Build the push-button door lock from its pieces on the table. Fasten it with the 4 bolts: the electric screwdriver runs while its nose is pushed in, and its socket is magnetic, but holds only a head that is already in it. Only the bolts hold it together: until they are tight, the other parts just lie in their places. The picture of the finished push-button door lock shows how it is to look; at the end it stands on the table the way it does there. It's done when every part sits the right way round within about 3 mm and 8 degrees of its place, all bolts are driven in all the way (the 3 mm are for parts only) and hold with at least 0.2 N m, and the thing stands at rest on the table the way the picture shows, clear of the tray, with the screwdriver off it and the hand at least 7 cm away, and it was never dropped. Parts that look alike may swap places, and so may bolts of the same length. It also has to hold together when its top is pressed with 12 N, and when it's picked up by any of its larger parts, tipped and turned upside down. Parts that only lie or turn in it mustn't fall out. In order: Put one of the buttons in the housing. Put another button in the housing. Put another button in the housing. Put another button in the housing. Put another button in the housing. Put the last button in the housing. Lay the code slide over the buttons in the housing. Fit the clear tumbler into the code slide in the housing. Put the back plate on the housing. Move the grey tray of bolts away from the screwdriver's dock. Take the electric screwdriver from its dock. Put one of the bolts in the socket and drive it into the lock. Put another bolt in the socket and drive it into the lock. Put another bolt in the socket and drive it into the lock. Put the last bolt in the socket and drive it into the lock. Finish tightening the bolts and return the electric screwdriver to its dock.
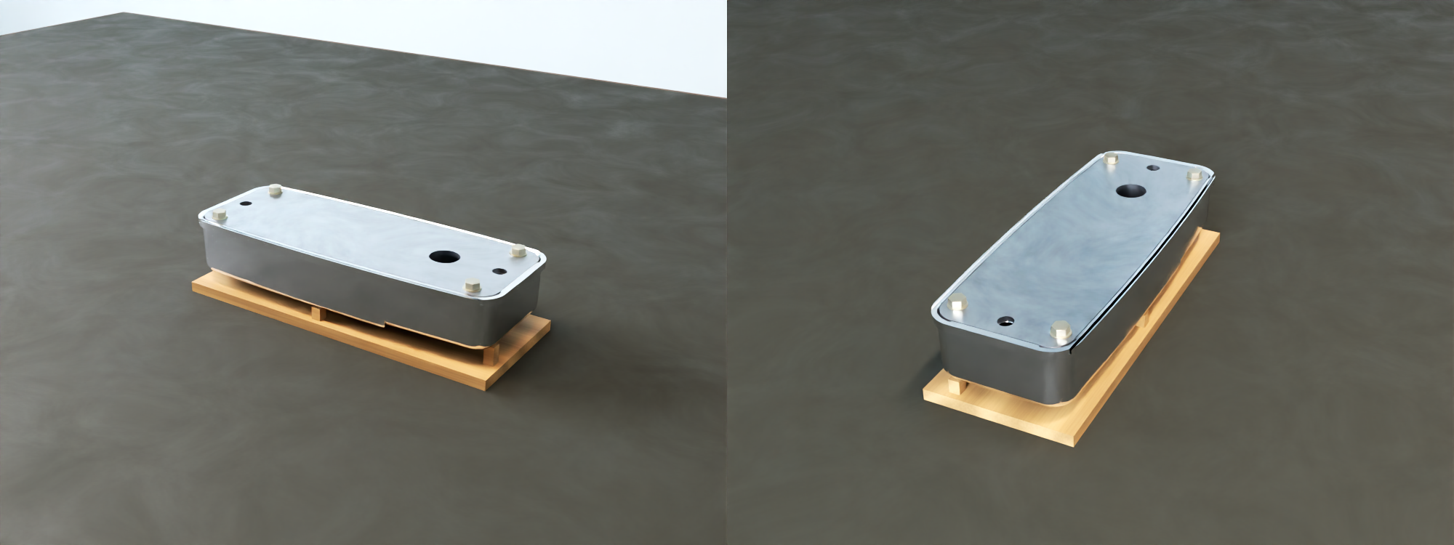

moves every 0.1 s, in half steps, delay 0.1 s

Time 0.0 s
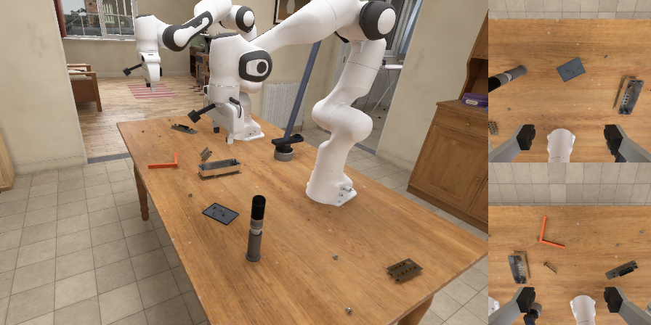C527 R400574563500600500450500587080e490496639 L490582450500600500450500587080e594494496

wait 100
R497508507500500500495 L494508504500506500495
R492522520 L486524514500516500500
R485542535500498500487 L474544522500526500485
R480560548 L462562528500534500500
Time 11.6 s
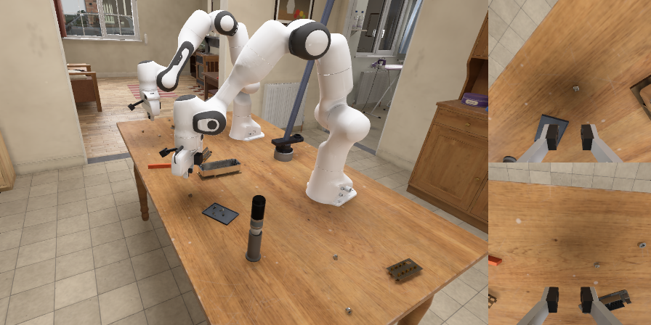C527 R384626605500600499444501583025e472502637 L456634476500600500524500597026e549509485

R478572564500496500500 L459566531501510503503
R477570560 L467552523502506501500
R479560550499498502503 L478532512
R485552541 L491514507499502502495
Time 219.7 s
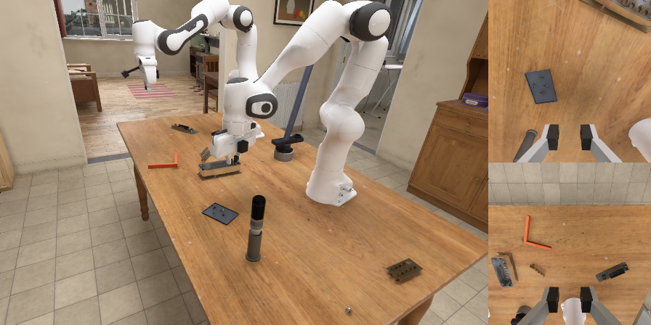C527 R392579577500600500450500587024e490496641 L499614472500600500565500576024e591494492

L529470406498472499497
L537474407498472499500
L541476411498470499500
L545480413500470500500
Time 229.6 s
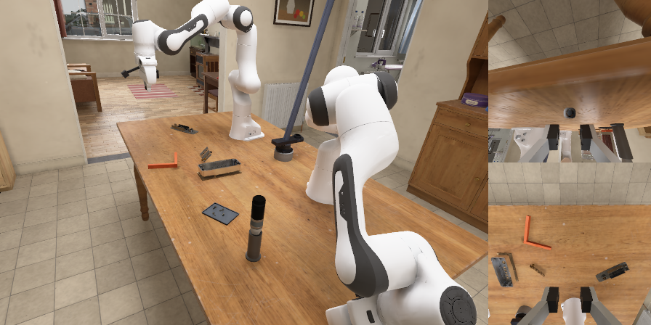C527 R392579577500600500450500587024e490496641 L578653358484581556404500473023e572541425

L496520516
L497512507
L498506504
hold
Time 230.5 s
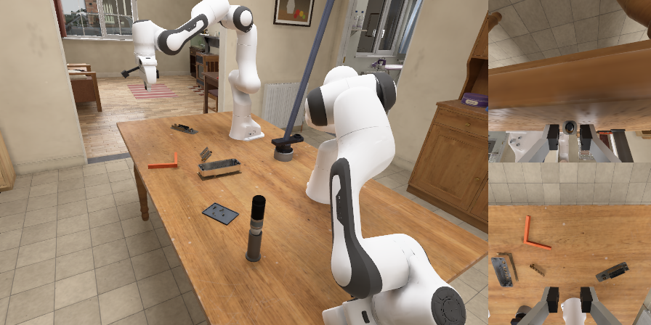C527 R392579577500600500450500587024e490496641 L577657361483581556404500470019e572541425

L500500500500500500497
hold
L500500500500500500497
L500500500500500500497
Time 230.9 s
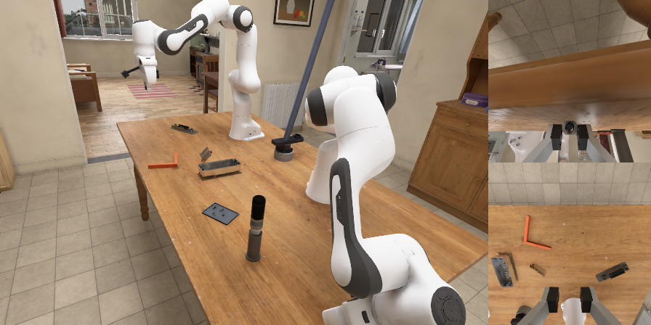C527 R392579577500600500450500587024e490496641 L577657361483581556404500470016e572541425

hold
hold
hold
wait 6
L500498500494500500500
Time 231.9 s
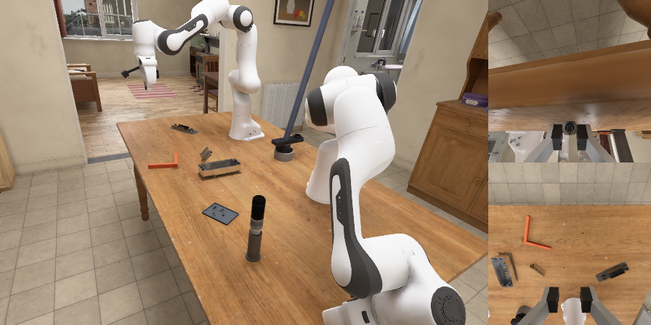C527 R392579577500600500450500587024e490496641 L577657361483581556404500470016e572541425

L500494500484500496500
L498492499473500491500
L498494499462500488500
L500498500454500485500
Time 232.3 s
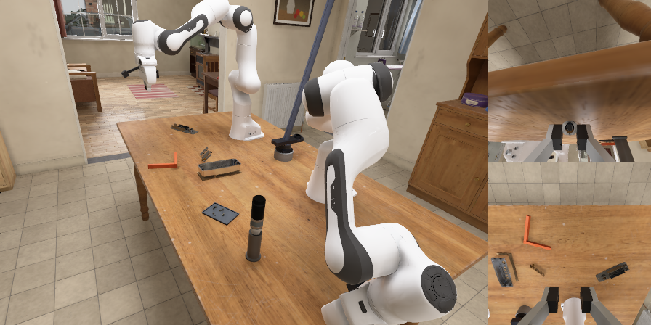C527 R392579577500600500450500587024e490496641 L577656360486589544405500470016e569536429

L499500502449500483500
L500502500447500482500
L500502500447500482500
L500502500449502483500
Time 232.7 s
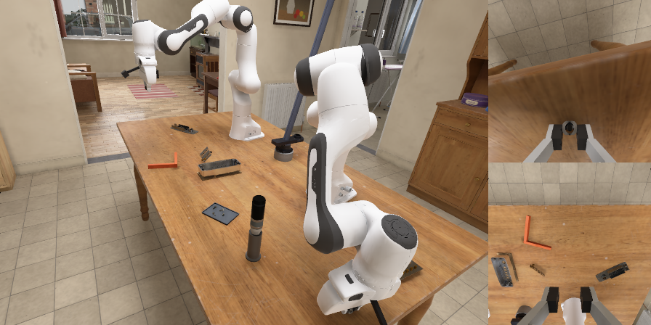C527 R392579577500600500450500587024e490496641 L577656360497600509405499470016e564526439

L499502502452502484500
L502500501466500488500
hold
hold
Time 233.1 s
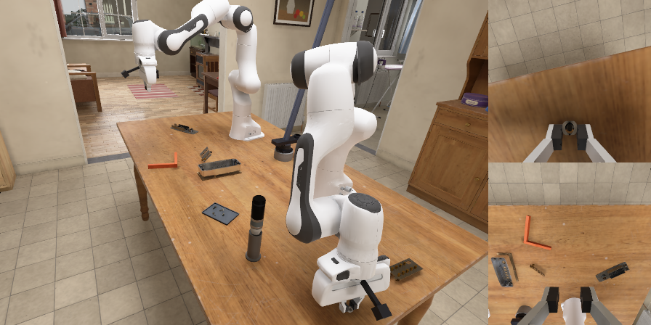C527 R392579577500600500450500587024e490496641 L577656361506598480405499470016e561523443

hold
hold
L500502500498500499500
L500506500
L499508502
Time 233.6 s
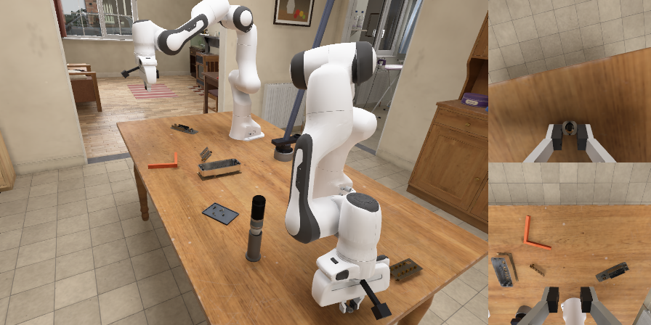C527 R392579577500600500450500587024e490496641 L577656360506598480405500470016e561524443

L498506506
L498502506
hold
hold
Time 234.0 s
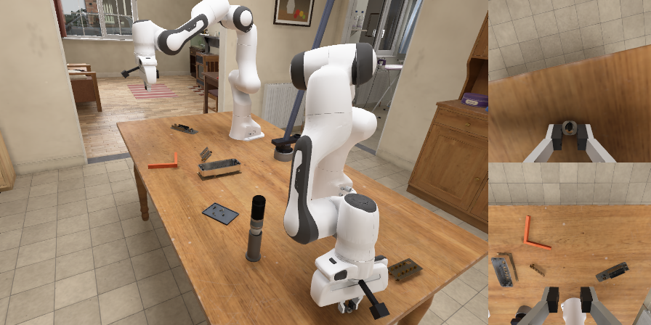C527 R392579577500600500450500587024e490496641 L577657361506598479405500470016e561524442

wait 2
L499502502502500501508
hold
L500502500500500500500
hold
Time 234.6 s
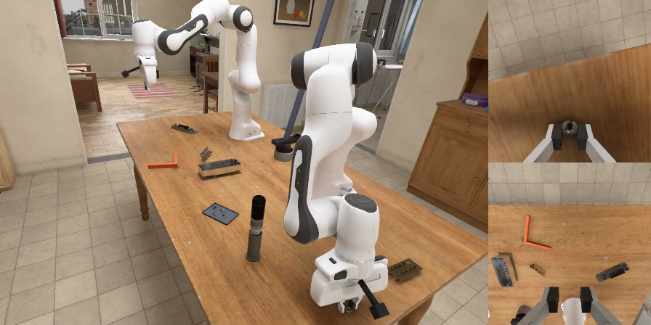C527 R392579577500600500450500587024e490496641 L577657361506598480405500470016e561524442

hold
L500498500
hold
hold
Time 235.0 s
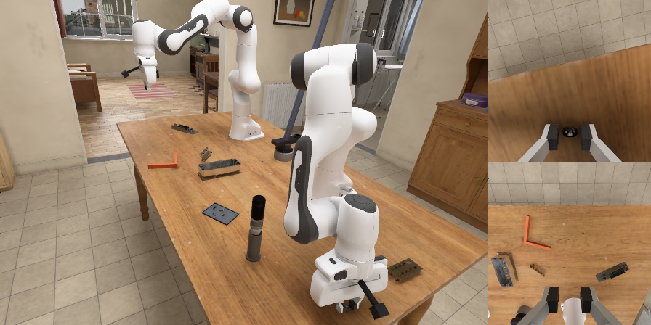C527 R392579577500600500450500587024e490496641 L577657361506598480405500470024e561524442

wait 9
L500496500501504498500
L500488500503508499500
L499482502503518497500
L502482501506532496500
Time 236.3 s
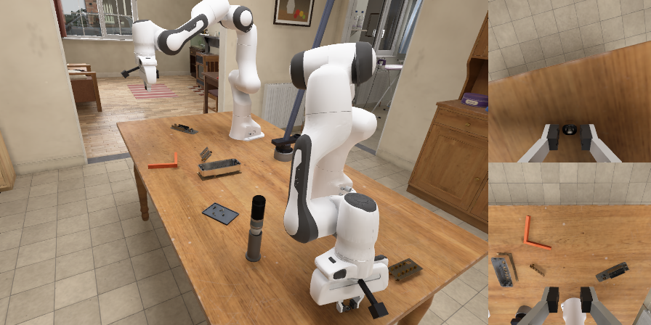C527 R392579577500600500450500587024e490496641 L577656361506598480404501473024e561523443

L497486501509546495500
L500490500509558493503
L497494501509564493500
L498496499511566494500
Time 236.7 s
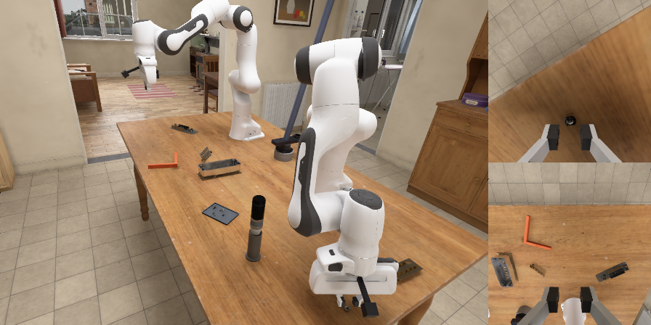C527 R392579577500600500450500587024e490496641 L576653362505599484400506506025e565520444

L498496499510566496496
L497496501510566496500
L500494500510566498500
L498496499512566498500
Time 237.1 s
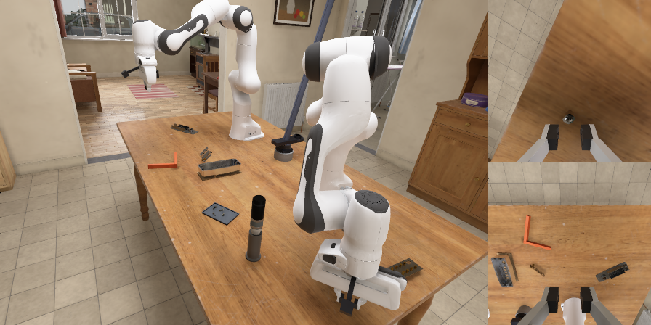C527 R392579577500600500450500587024e490496641 L576652362503599490416508554023e570518443

L501494498509564499500
L498494499508560501500
L500494500506552500500
L497498501506542502500
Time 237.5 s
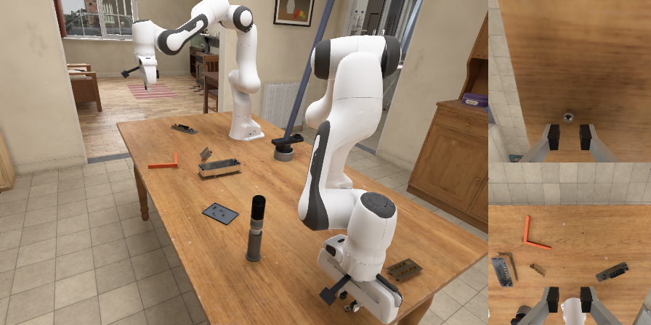C527 R392579577500600500450500587024e490496641 L576651362501600497451503587023e576517442

L498498499504526502500
hold
hold
hold
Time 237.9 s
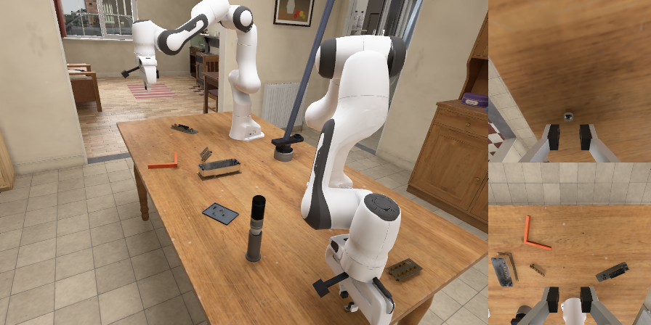C527 R392579577500600500450500587024e490496641 L575651362500600499471500596023e578517441

hold
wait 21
L500506500
L499520497500496500500
L499532497500494500500
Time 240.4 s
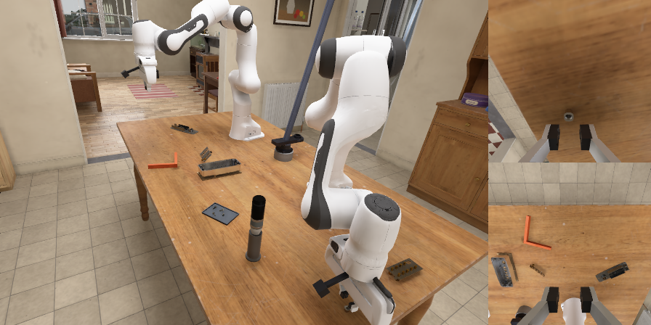C527 R392579577500600500450500587024e490496641 L575651361500600499470501596023e578517441

L500528500500494500500
L500518500
hold
hold
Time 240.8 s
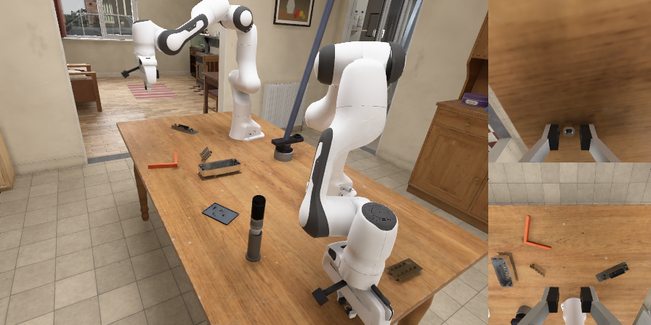C527 R392579577500600500450500587024e490496641 L575657361500600499467501594023e577520438

hold
hold
L500500500500500500477
hold
hold
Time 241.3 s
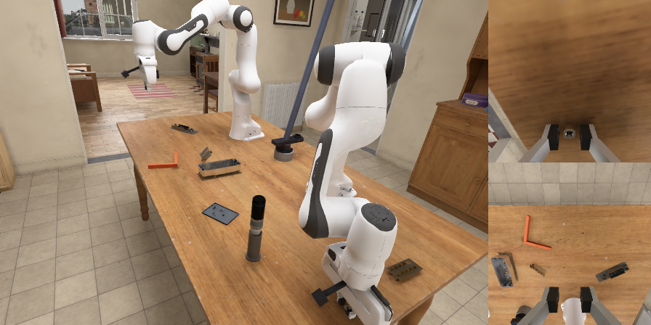C527 R392579577500600500450500587024e490496641 L575657361500600499467501594016e577521438

hold
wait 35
L499492502
L498478504
L495456507500502500500
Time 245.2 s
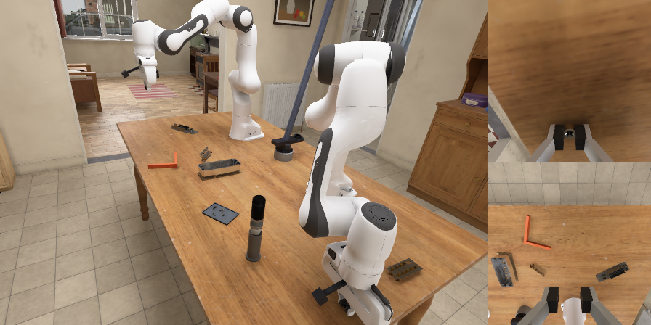C527 R392579577500600500450500587024e490496641 L575656361500600499467501594012e577520438

L492440514500504500500
L486424524500506500500
L480418537502508501500
L473414549503508499500
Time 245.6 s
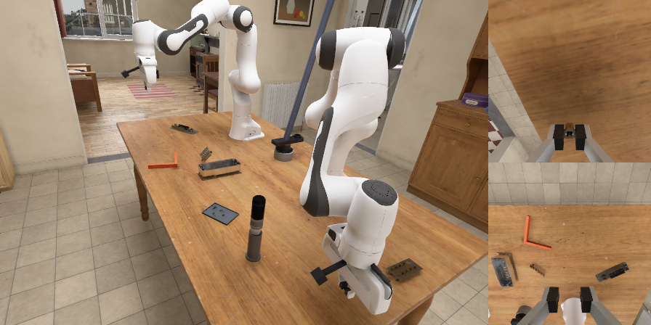C527 R392579577500600500450500587024e490496641 L573642365499600499470501595012e579512447

L466420560501508498500
L460424566500510500500
L460430570502510501500
L459434572503510499500
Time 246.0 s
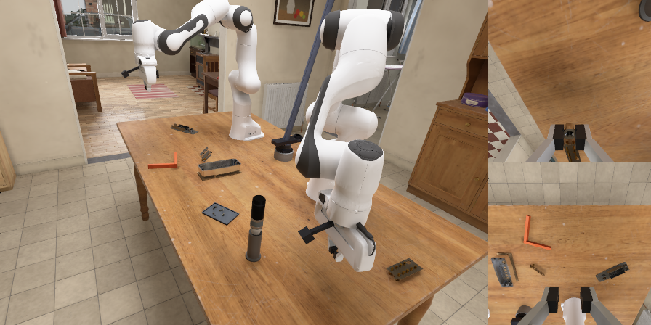C527 R392579577500600500450500587024e490496641 L565625378499600498477501597012e584501464

L458438576503510499500
L454440578503512499500
L452442578502512501500
L446448577502512501500
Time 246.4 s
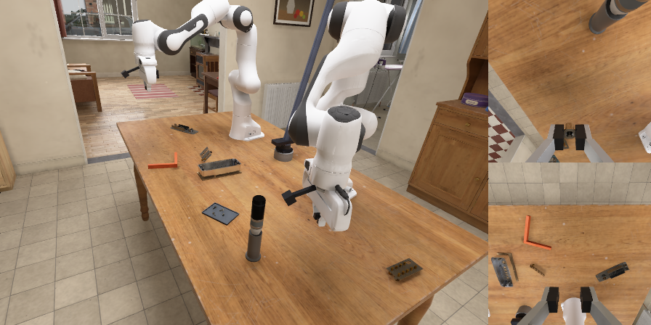C527 R392579577500600500450500587024e490496641 L556612394499600499484501599012e593495482

L441454573503512499500
L434460570503512499500
L427464567502514501500
L421468569500514500500
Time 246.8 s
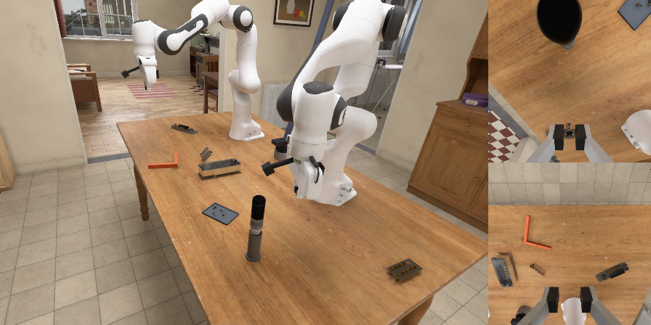C527 R392579577500600500450500587024e490496641 L543603410500600499493501600012e600494496

L422474572500514500500
L424480574502514501500
L424484574502514501500
L426488578502514501500
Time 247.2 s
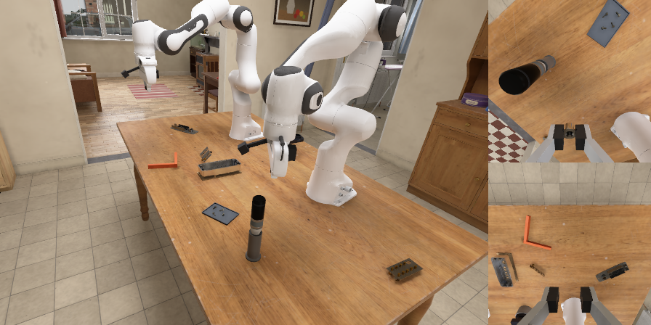C527 R392579577500600500450500587024e490496641 L527598425500600499503501600012e602494501

L432490580502514501500
L436494586502514501500
L439500589500514500500e493500512
L442504593500514500500
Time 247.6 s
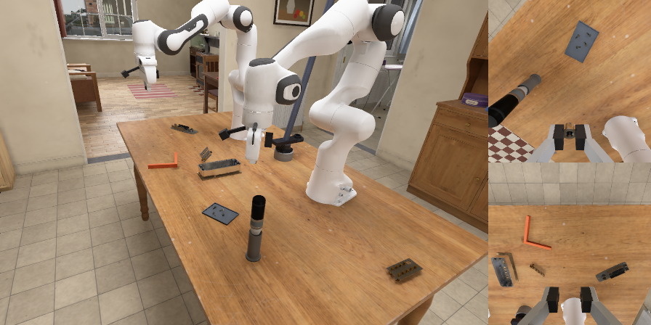C527 R392579577500600500450500587024e490496641 L513596442500600499513501599012e603494503

L447504595502516501500
L454508596502516501500
L461514599502516501500
L469520600502518501500
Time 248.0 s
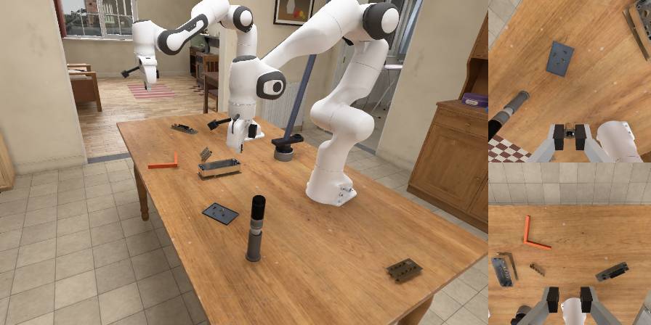C527 R392579577500600500450500587024e490496641 L502597463500600499524501597012e601494505

L475524600502520501500
L480528600502520501500
L484532600500520500500
L483538597500522500500
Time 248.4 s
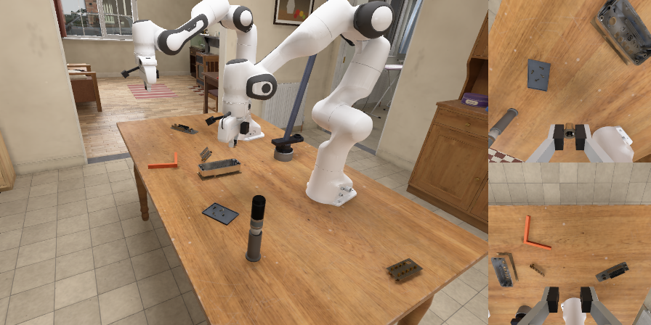C527 R392579577500600500450500587024e490496641 L497603484500600500537500593012e600494505

L484544595502524501500
L477550590502528501500
L471556585502528501500
L465564579502530501500
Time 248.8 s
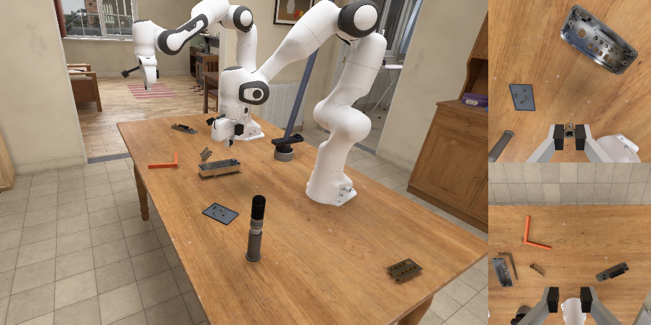C527 R392579577500600500450500587024e490496641 L493612504500600499554501584012e592494503

L461568573502532501500
L463576567502534501500
L466582562502538501500
L470584550501540503500
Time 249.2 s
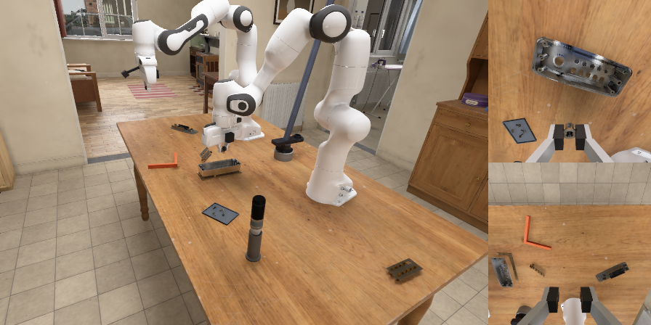C527 R392579577500600500450500587024e490496641 L485627519501600499572500569012e572497498

L478578538501538503500
L486564524502530501500
L490550513502520501500
L494530504502510501500
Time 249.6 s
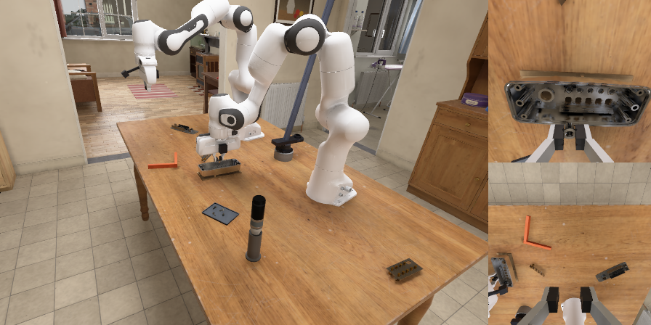C527 R392579577500600500450500587024e490496641 L481642526500600499587500549012e553505494

L498514499
L498502499
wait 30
L500502500
L501512498
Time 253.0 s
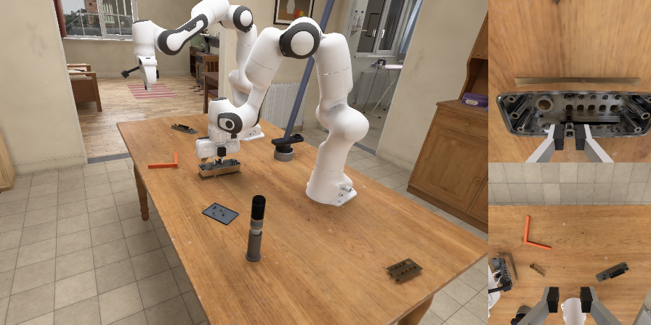C527 R392579577500600500450500587024e490496641 L481645526500600500588500547012e549508494

L502526496499500502500
L502532496
L501528498
L500520500
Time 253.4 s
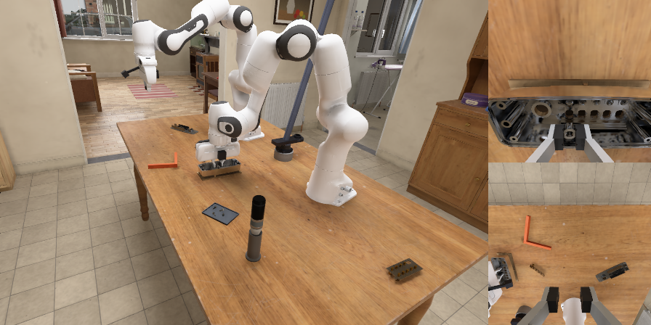C527 R392579577500600500450500587024e490496641 L481649526500600500588501547012e546510494

L499514502
L499510502
L499506502
L499504502
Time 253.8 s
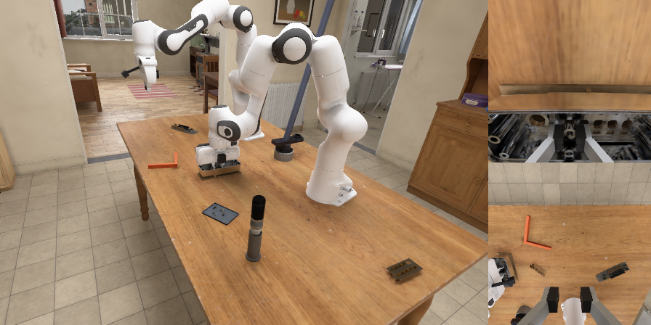C527 R392579577500600500450500587024e490496641 L481653526499600500588501547012e543512494

L499504502501500498500
hold
hold
hold
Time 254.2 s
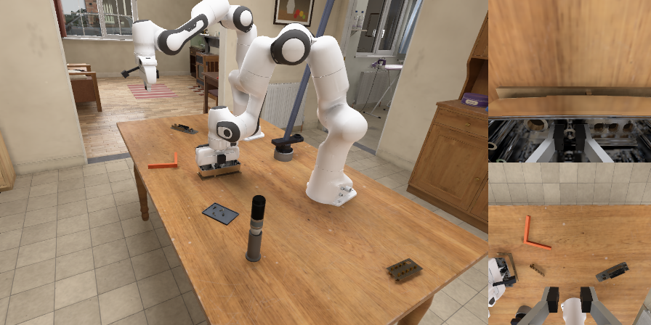C527 R392579577500600500450500587024e490496641 L481653526500600500588500547012e543513494

hold
L500500500500500500514
L500500500500500500505
hold
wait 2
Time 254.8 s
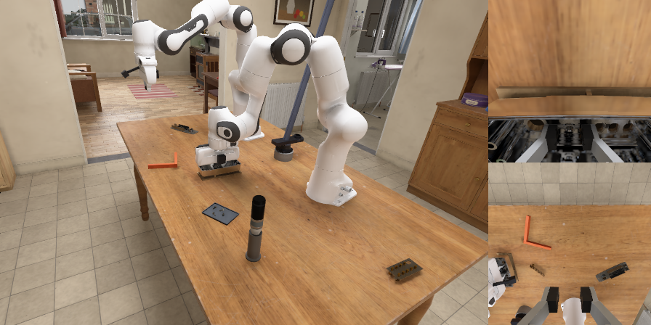C527 R392579577500600500450500587024e490496641 L481653526500600500588500547024e543513494

hold
hold
L500494500
L500484500
L500472500
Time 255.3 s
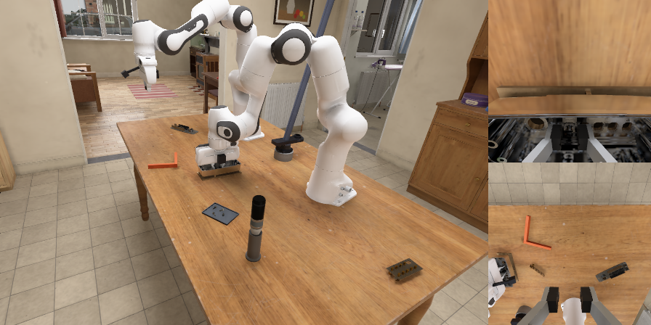C527 R392579577500600500450500587024e490496641 L481652526500600500588500547017e543513494

L502464501
L501460503
L499460502
L498464499500500500500
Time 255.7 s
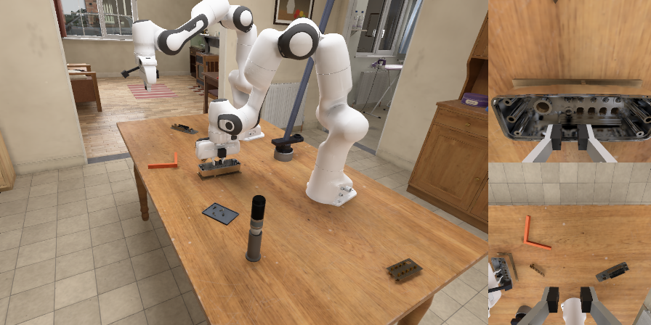C527 R392579577500600500450500587024e490496641 L481645527500600500588500547017e548509494

L500472500
L500484500
L500494500
hold
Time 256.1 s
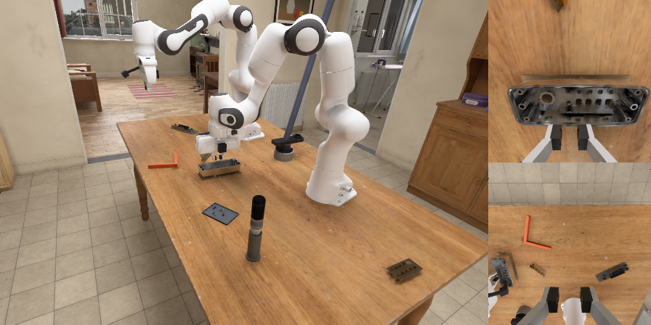C527 R392579577500600500450500587024e490496641 L481640527500600500588500547017e553506494

hold
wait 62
L503498497500500500504
L516490487
L530480474500498500500
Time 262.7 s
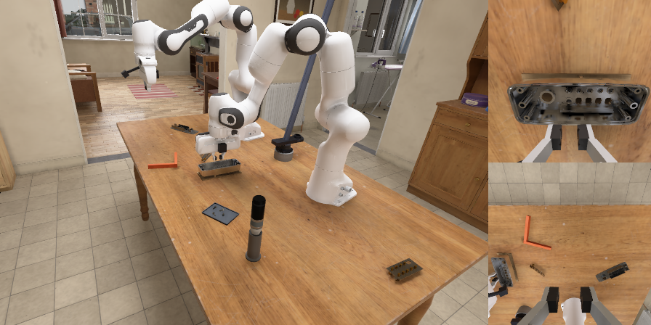C527 R392579577500600500450500587024e490496641 L481639526500600500588500547021e553505494

L542468457500496500500
L547460444500494500504
L545450434500492500500
L538444429500490500504
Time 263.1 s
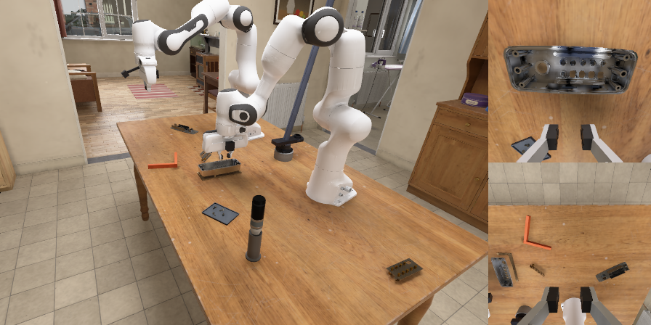C527 R392579577500600500450500587024e490496641 L490632516499600500587501550025e566499495

L527438425499490497500
L519434419499488497503
L510434413498486499500
L507438410498486499504
